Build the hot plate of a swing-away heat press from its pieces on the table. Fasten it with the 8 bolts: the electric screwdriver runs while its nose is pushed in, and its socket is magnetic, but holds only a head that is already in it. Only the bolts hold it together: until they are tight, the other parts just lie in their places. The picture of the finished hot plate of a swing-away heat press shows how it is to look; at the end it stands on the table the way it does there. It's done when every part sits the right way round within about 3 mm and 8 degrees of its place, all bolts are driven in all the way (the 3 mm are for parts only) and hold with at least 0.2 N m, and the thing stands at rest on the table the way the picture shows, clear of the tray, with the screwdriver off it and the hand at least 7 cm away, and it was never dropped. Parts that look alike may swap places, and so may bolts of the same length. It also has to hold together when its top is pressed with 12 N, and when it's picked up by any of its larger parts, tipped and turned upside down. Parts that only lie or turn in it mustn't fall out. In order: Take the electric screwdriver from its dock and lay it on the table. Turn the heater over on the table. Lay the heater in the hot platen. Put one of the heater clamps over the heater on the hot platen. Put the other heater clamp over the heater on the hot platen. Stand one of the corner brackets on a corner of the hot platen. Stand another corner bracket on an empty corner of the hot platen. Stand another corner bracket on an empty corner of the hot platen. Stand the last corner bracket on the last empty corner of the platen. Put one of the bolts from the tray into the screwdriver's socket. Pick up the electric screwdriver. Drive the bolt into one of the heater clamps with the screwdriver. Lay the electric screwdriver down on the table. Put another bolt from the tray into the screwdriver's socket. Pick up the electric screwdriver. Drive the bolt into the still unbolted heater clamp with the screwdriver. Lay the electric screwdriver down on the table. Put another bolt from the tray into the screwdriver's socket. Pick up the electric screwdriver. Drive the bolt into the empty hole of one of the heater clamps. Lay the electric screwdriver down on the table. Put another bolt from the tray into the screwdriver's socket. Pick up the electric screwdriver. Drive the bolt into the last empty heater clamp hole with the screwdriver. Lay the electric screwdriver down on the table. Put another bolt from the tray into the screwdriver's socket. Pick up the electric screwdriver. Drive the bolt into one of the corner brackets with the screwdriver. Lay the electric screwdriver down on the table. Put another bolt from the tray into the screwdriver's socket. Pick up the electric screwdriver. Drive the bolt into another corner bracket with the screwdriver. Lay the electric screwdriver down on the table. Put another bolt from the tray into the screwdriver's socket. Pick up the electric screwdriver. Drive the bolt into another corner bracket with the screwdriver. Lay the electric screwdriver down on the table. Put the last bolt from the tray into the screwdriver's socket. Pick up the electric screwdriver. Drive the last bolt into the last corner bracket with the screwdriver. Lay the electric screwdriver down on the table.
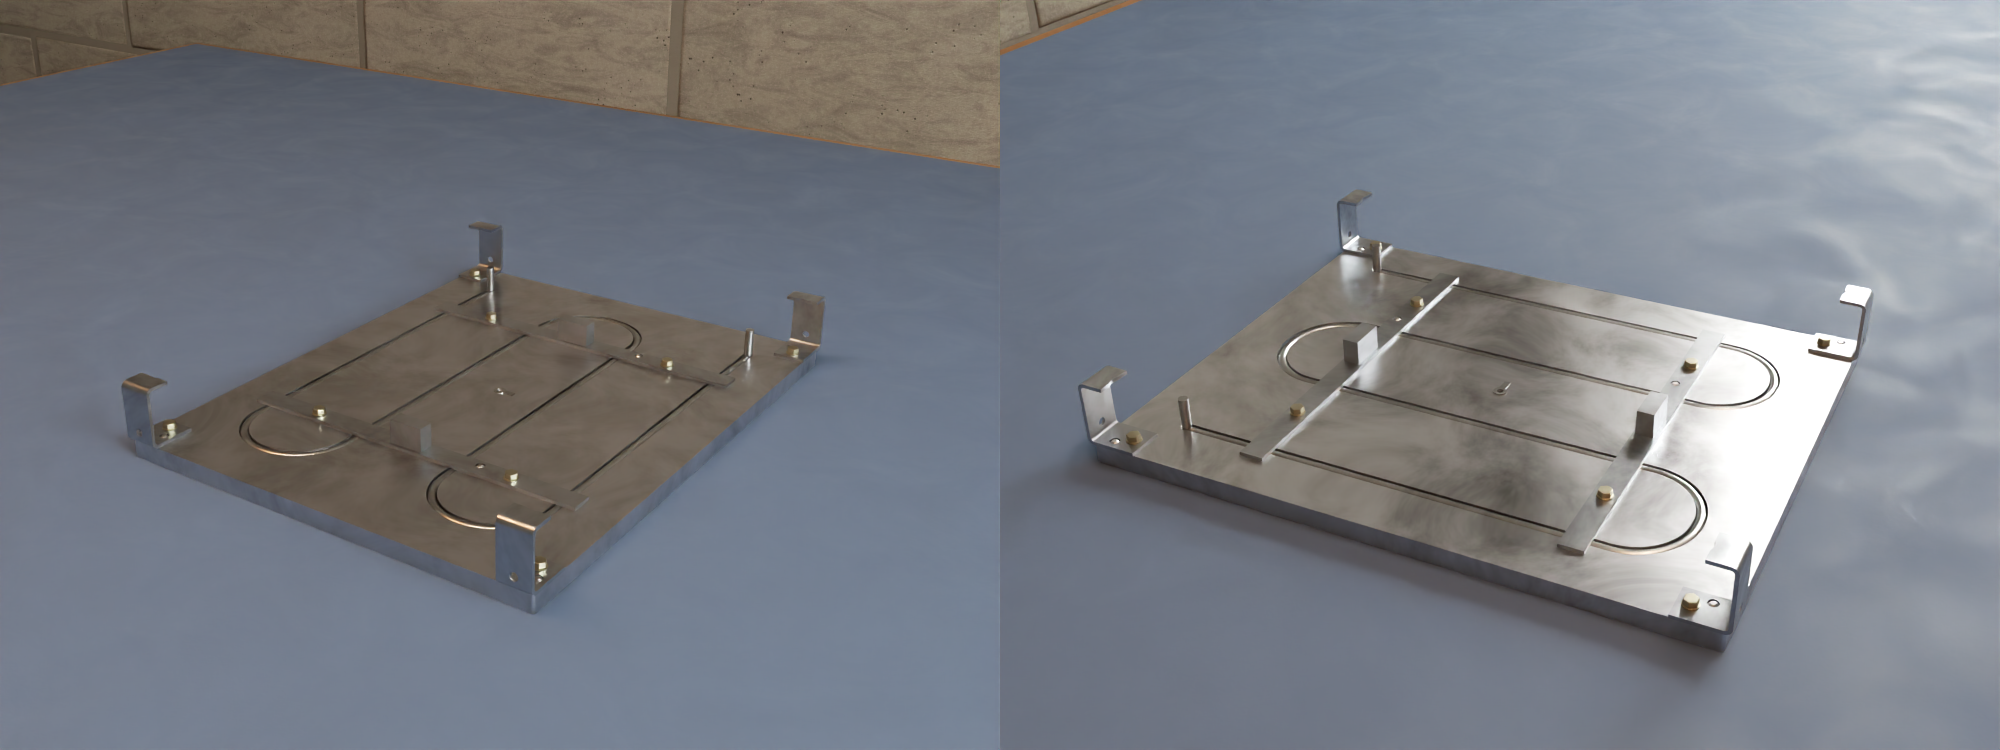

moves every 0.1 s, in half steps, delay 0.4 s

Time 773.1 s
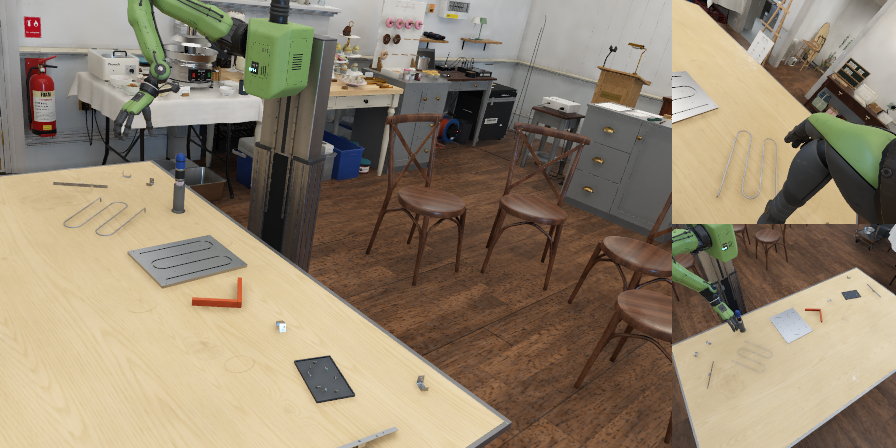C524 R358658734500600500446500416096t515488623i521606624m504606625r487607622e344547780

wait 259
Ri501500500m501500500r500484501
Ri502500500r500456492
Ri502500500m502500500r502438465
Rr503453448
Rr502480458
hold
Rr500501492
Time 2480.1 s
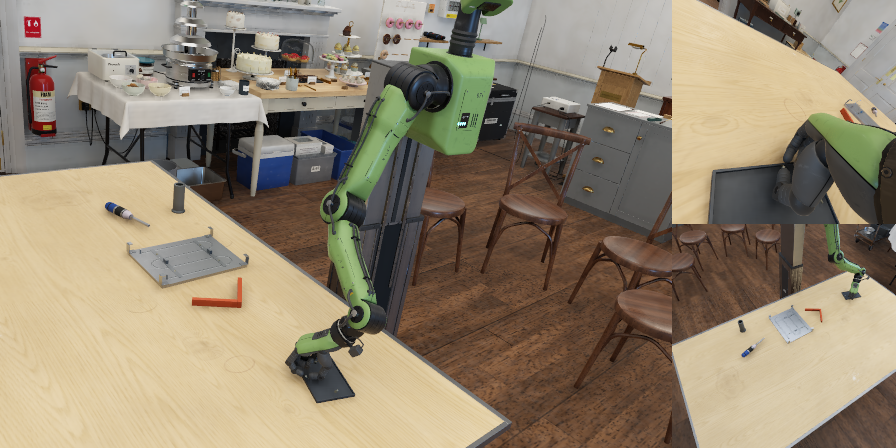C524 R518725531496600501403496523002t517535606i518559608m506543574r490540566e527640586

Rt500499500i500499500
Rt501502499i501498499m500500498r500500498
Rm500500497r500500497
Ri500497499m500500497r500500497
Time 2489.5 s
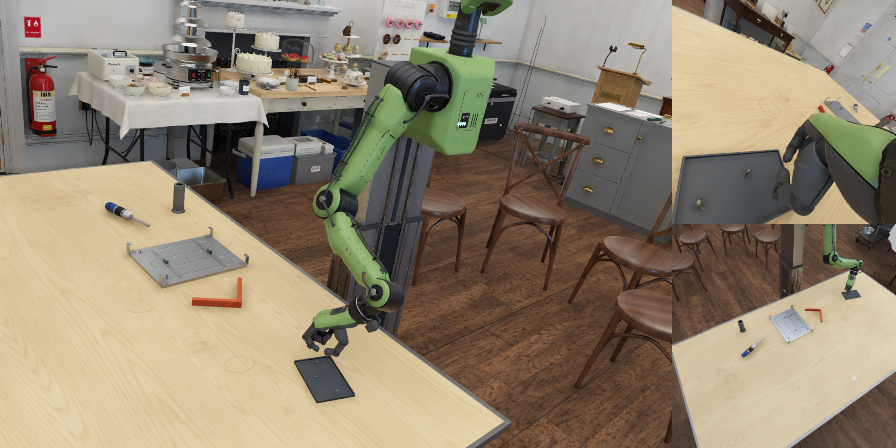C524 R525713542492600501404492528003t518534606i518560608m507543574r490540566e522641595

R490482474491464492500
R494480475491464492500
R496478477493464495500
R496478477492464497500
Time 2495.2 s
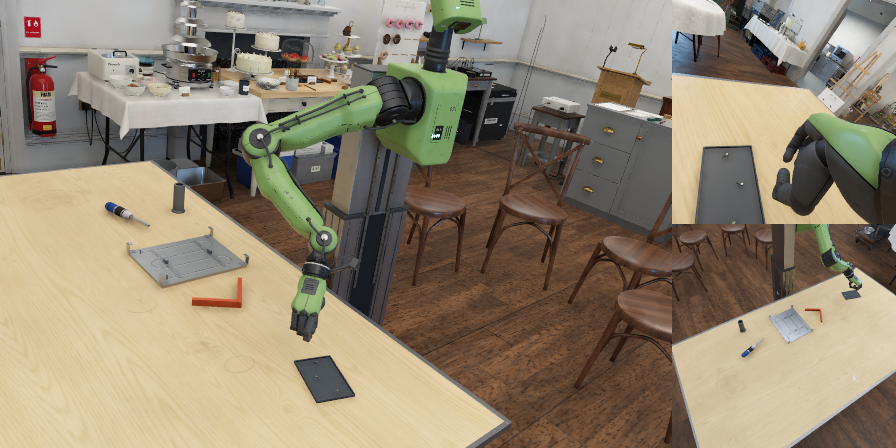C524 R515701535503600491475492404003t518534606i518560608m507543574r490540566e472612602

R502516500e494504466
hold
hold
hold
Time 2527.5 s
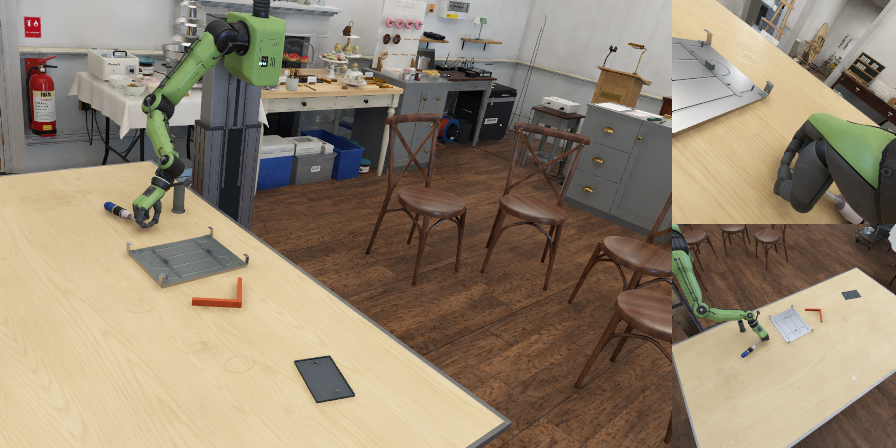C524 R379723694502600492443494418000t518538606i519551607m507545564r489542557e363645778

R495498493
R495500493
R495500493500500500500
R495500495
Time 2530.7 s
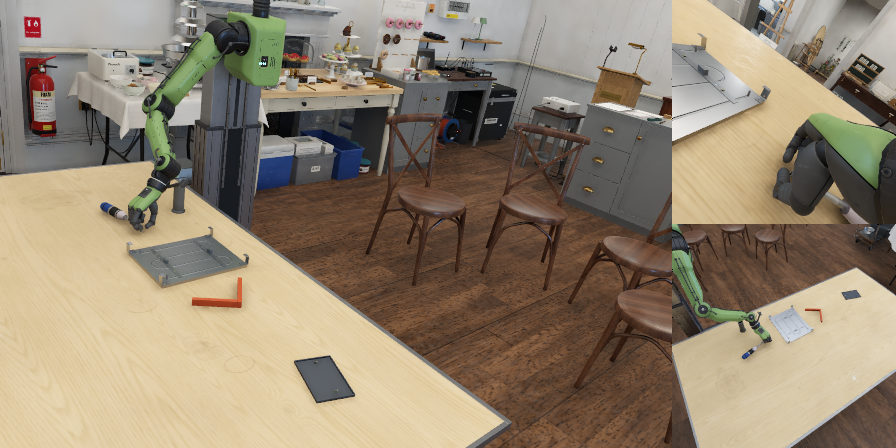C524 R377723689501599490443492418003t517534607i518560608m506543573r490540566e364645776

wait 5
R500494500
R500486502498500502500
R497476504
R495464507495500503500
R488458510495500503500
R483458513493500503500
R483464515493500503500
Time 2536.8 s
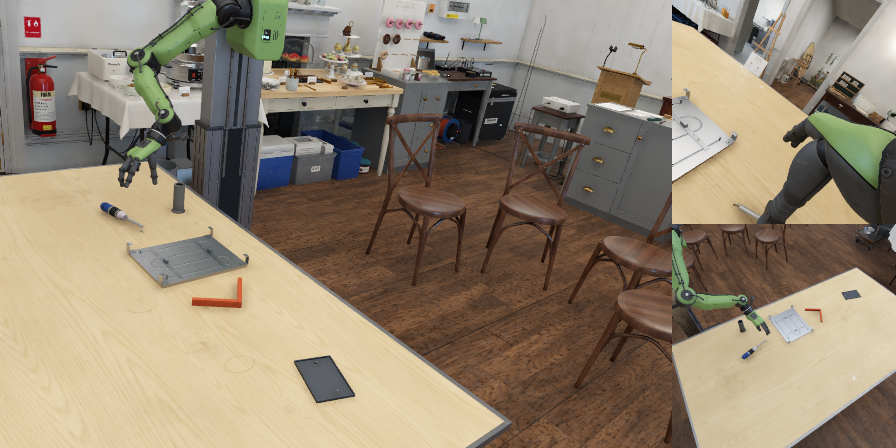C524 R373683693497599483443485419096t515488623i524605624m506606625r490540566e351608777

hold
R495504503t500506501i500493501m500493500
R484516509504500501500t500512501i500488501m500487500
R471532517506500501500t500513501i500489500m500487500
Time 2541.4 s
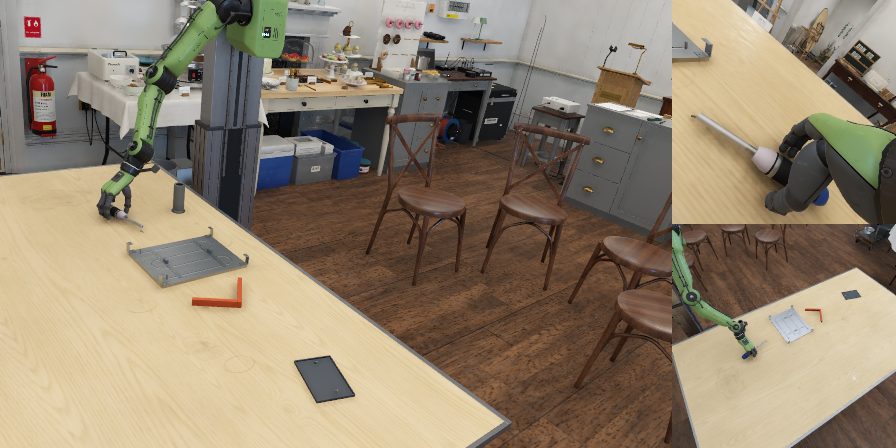C524 R349721711499600500441500419058t515510624i524583625m506583625r490540566e363621782

hold
Rt500506500i500495500m500495500
Ri500499500m500499500
Rt500512498i500494499m500495499r500501498
Rt501522495i499489498m500489497r500500497
Rt501521495i499489498m500489497r500500497
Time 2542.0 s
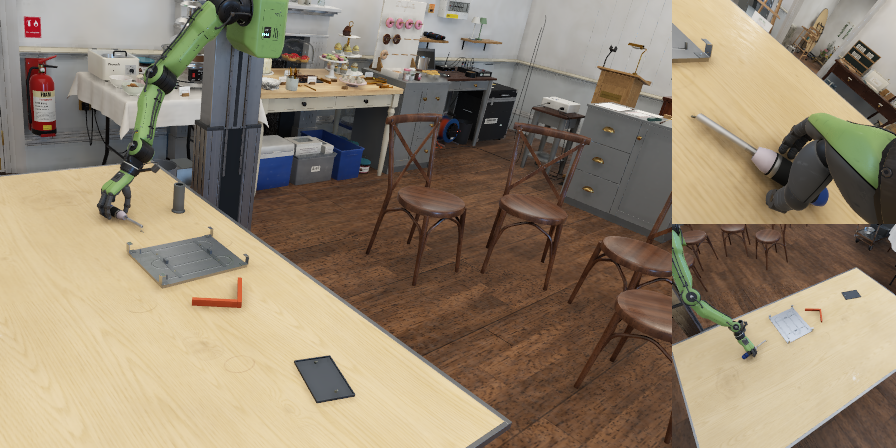C524 R349721711499600500441499419051t515514624i524579625m506580625r490540566e363621783

Rt502521494i499489498m500489497r500500497
Ri499488498m500490498r500500497
Rt502521494i499486497m500488497r500500497
Rt502522493i499486497m499487497r500500497
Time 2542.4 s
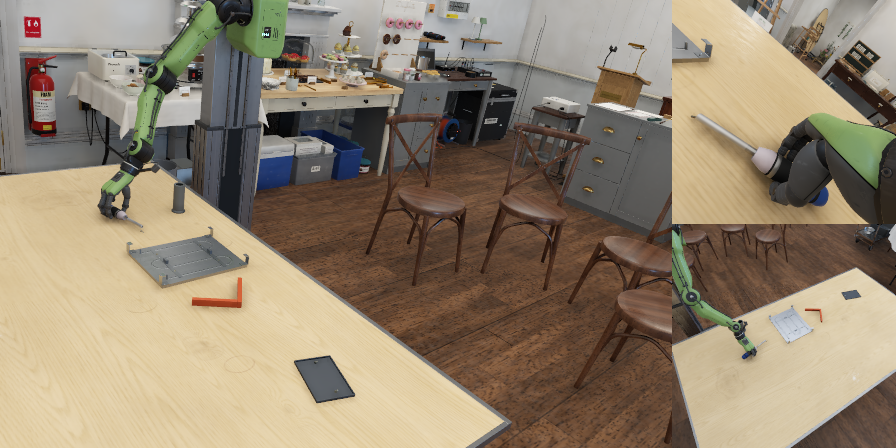C524 R349721711499600500441499419032t515526623i523572624m506573624r490541565e363621783

Rt502524492i499485497r500501497
Rm499487497r500501497
hold
Rt503525491i498486496m500487496r500501498
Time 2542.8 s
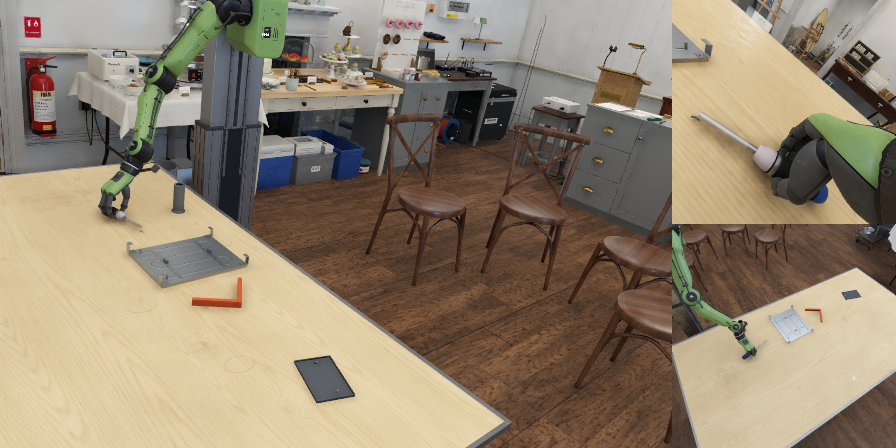C524 R349721711499600500441499419027t515529623i523570625m507571624r490540561e363621782

hold
Rr500501499
Rr500501500
hold
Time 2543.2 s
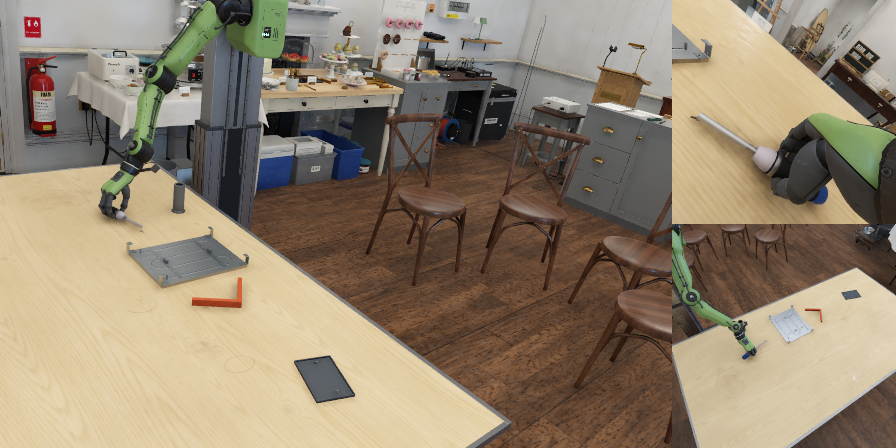C524 R349720711499600500441499419027t515528623i524569625m506570625r490542557e363621782

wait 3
R500490500
R498480500498500502500
R496466497
R500460502498500502500
R502462502498500502500
R502472502498500502500
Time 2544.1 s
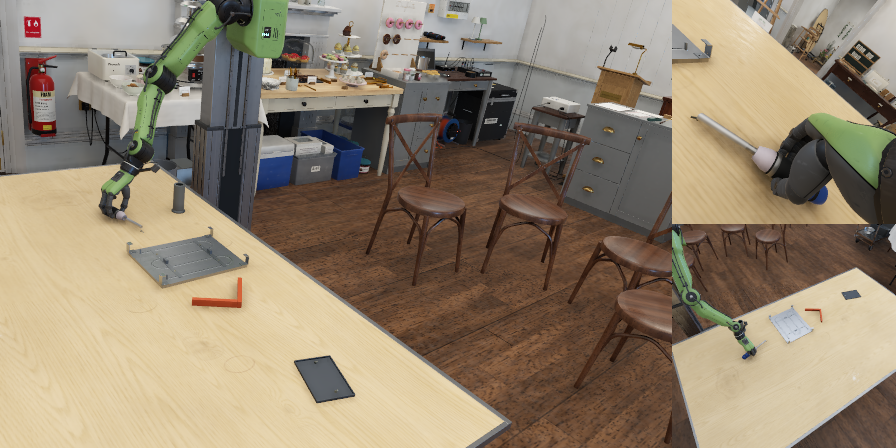C524 R349720711499600500441499419027t515528623i523569625m506569625r490543556e362620783

R502486502
hold
hold
hold
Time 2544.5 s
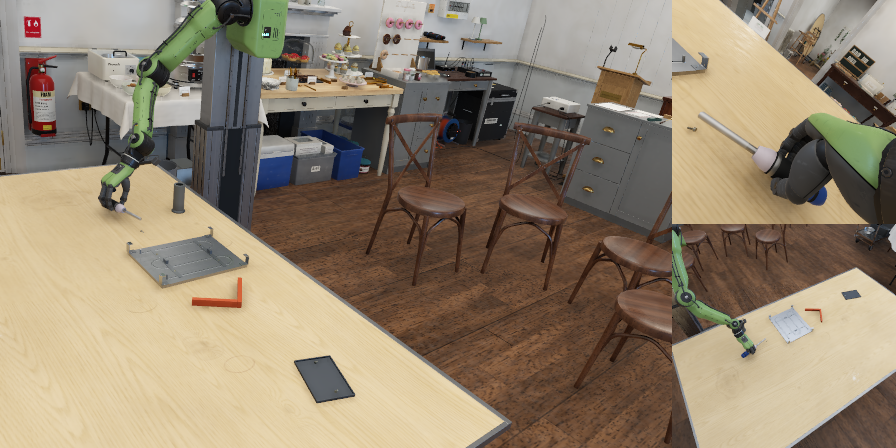C524 R348713711497600498441497419027t516528623i523569625m506569625r490543556e356616785

hold
Rt502526491
hold
hold
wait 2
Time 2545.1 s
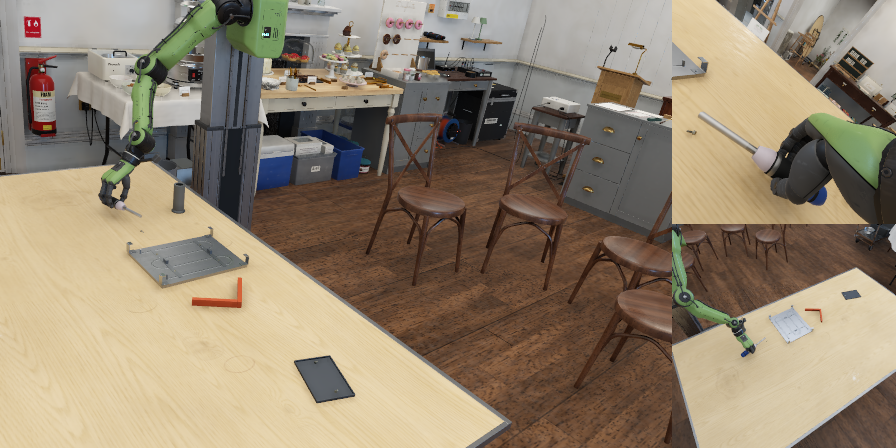C524 R348712711497600497441496419027t516528623i523569625m506569625r490543556e354615786

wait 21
Ri499487497
hold
hold
Ri499486496
Rm499487495
hold
hold
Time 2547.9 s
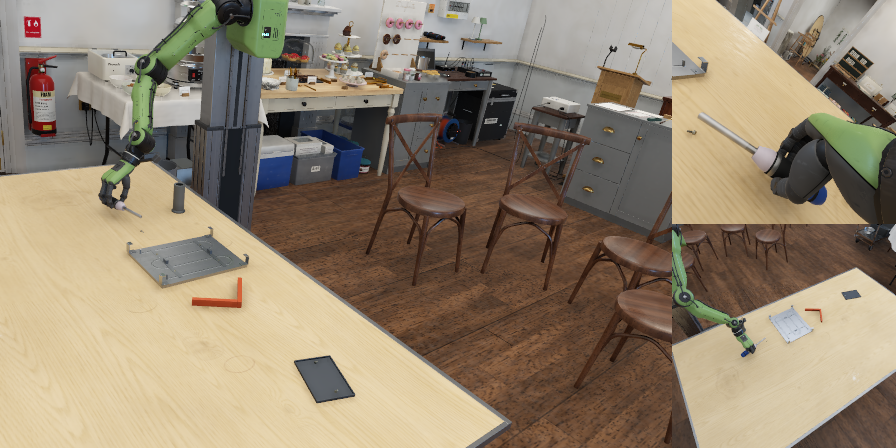C524 R348712711497600497441496419027t516528623i524570626m506570625r490543556e354615786

hold
hold
hold
hold
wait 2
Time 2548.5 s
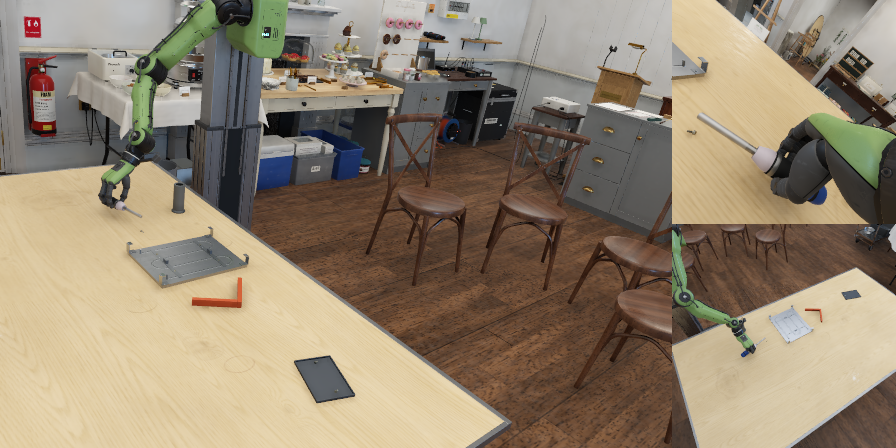C524 R348712711497600497441496419027t516528623i524569625m506570625r490543556e354615786

hold
hold
hold
hold
hold
hold
Ri498486496
hold
hold
hold
hold
hold
hold
hold
hold
hold
hold
Rm500487495
hold
hold
hold
hold
hold
hold
hold
hold
hold
hold
Rt502525491
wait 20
R502496500
R502482500498500500500
R500466500498500502500
R478466510497498504500
R455480525499496504500
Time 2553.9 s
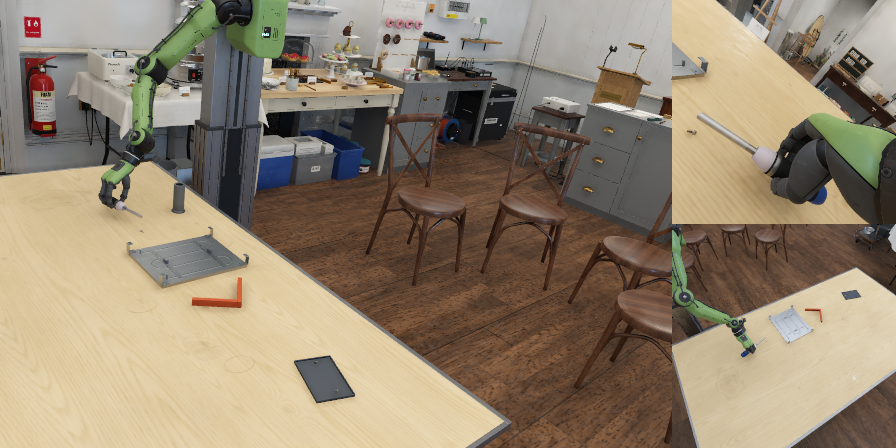C524 R348712711497600497441496419027t516528623i524569625m507570625r490543556e354615786

R441504537504500501500
R442524541504504499500
R457534539504508499500
R474530532504508499500
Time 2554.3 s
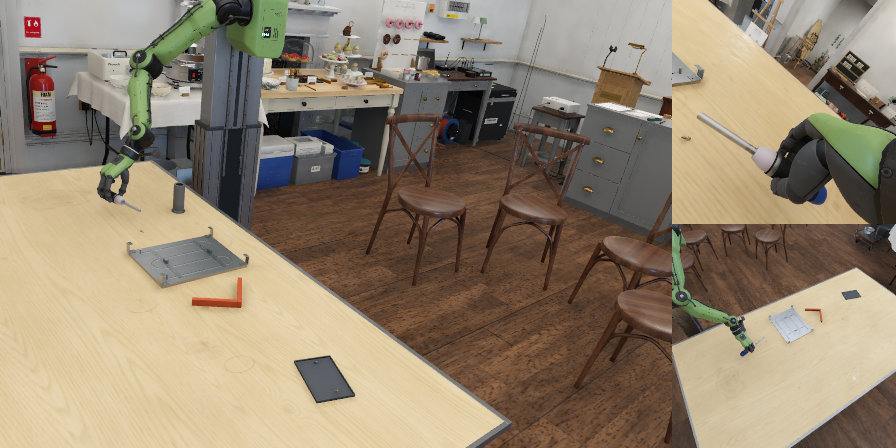C524 R346706712495600496442494419027t516528623i524569625m507570625r490543556e350610786

R489518516
R497506508
hold
hold
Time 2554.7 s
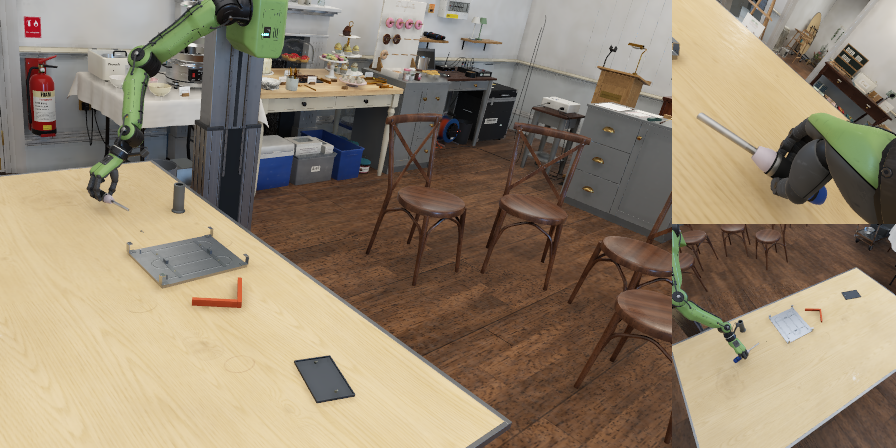C524 R335711720496600499439497421027t516528623i524569625m507570625r490543556e347609789

hold
hold
hold
hold
hold
hold
Ri498486496
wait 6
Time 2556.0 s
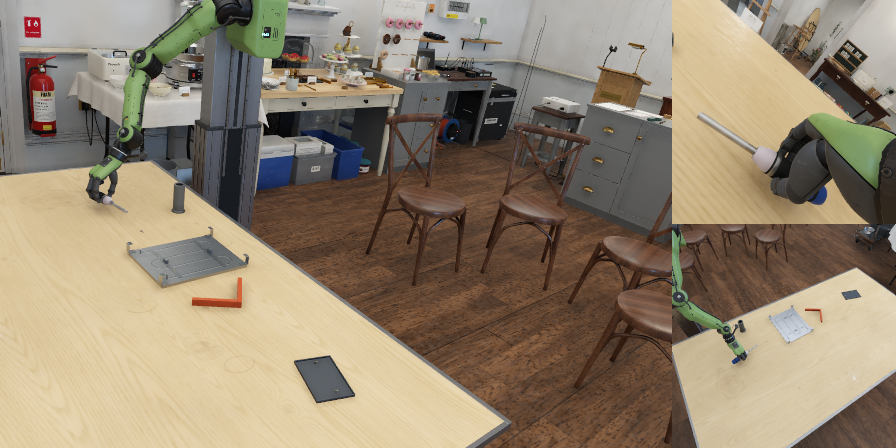C524 R334713721496600500438497421027t516528623i523569625m507570625r490543556e349611790

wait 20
R500504500500502500500
R500510502500502498500
R500518502
R498522500500502498500
R500522498500502498500
R502516498
R502512498
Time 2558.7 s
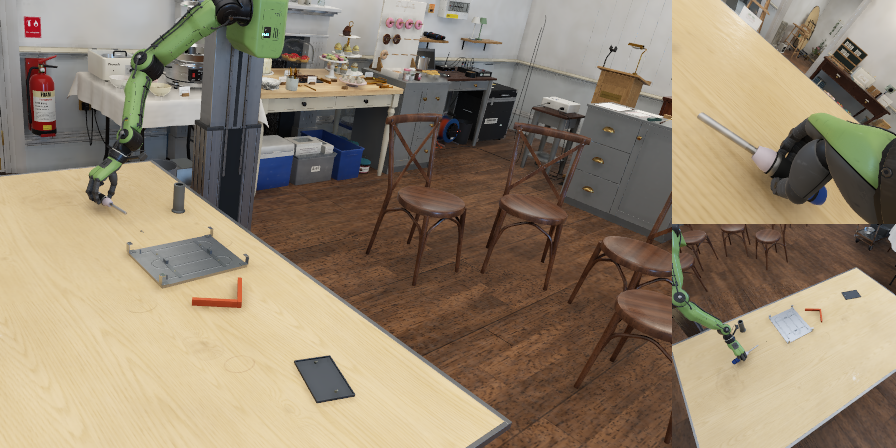C524 R334715721497600500438498422027t516528623i523569625m507570625r490543556e350612790

R502510500
R502504500500500500500
Rt503525491
hold
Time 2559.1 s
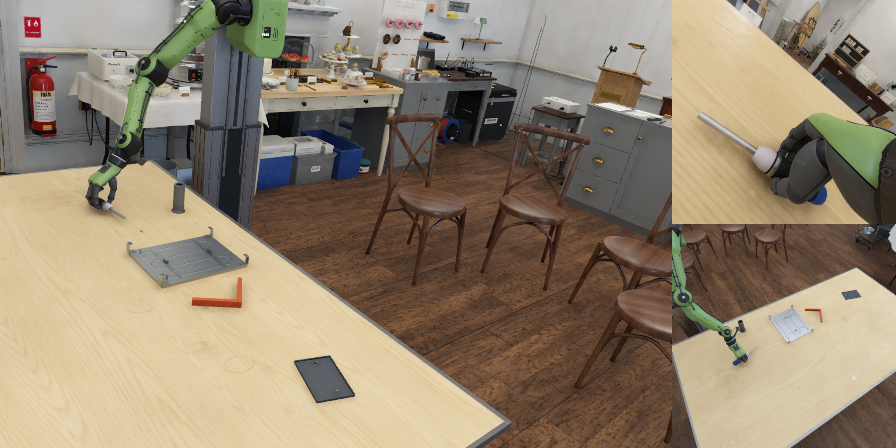C524 R334719721498600500437499422027t516528623i523569625m507570625r490543556e354616788

Rm499487495
hold
hold
R500502500t501513497i499493499m500493498
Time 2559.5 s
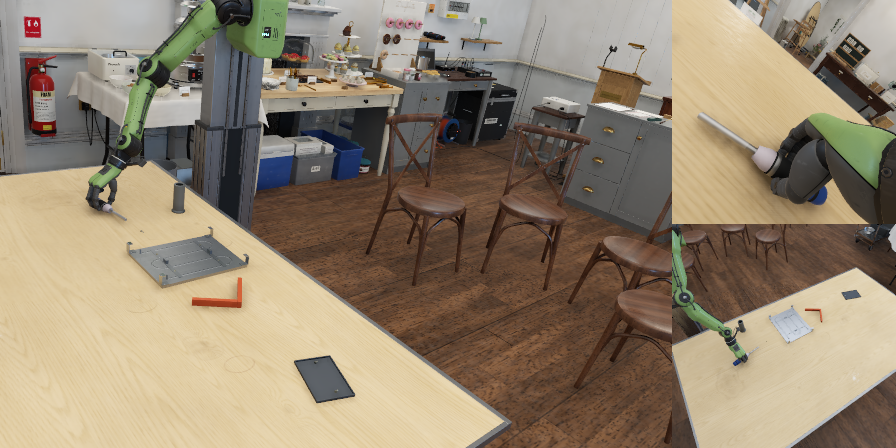C524 R334720721498600501437499422027t516528623i523569625m506569625r490543556e356617788

Rt501500500i500499500m501500500
Rt500499500i500502500m500502500
Rt500498500i500503500m500503500
Rt500497500i500504500m500503500
Rt500496500i500503500m500503500
Rt500496500r500500501
Rt500496500m499500500r500498505
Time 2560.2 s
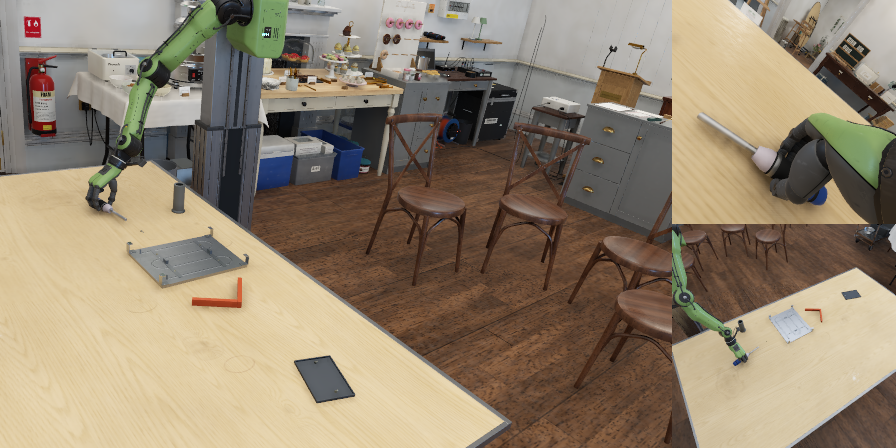C524 R334720721498600500437499422030t516526624i524571626m507571625r490543556e356617787

Rt499490501i500507500m500507501r500497506
Rt499489501i500509500m500509501r500498507
Ri500507500m500508500
Rt500496500r500500503
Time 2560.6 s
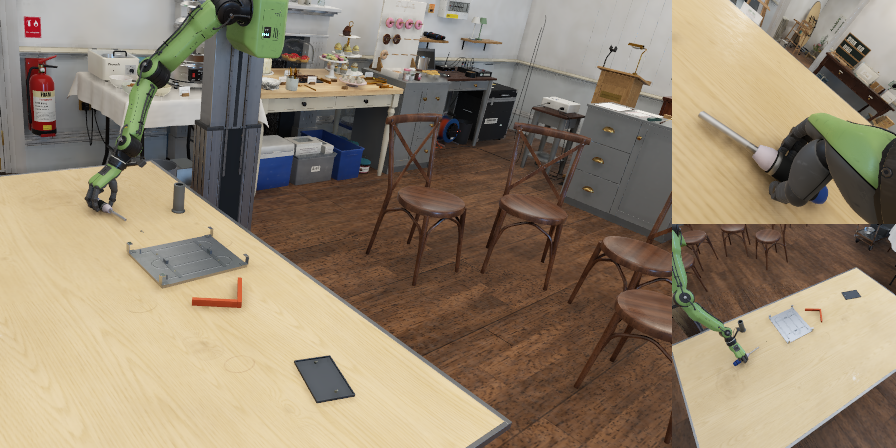C524 R334721721498600501437499422037t516523624i524575626m506575625r490543556e356617787

Rr500500502
hold
hold
hold
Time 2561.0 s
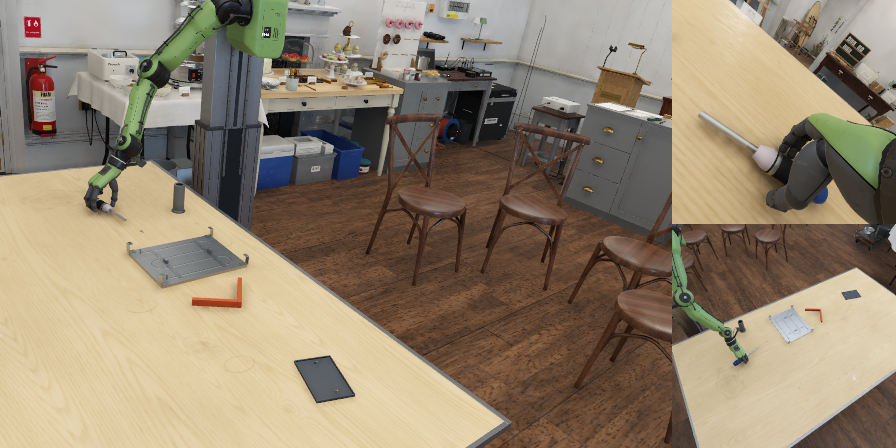C524 R334721721498600501437499422056t515512625i524583626m506583626r490540564e356617787

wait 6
R500492500
R500480500
R500464500498500502500
R500452502498500502500
R500452502498500502500
R500464502498500502500
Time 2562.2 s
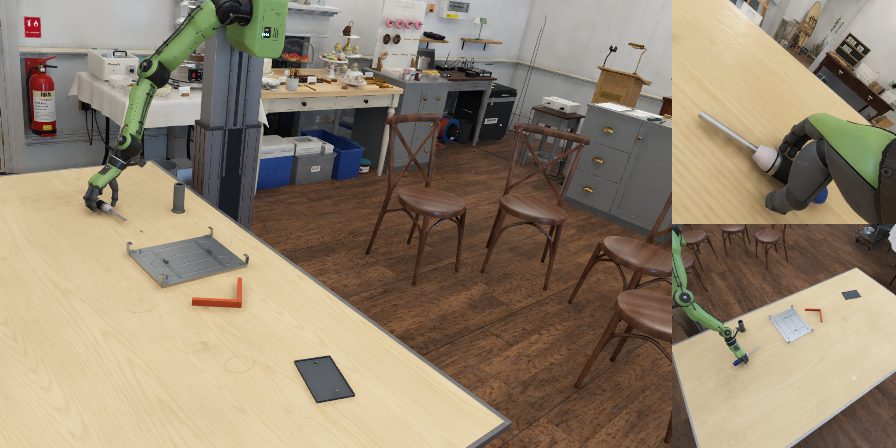C524 R334720721498600500437499422058t515511625i524583626m506584625r490540566e356617788

R502480502498500500500
hold
R500498502
hold
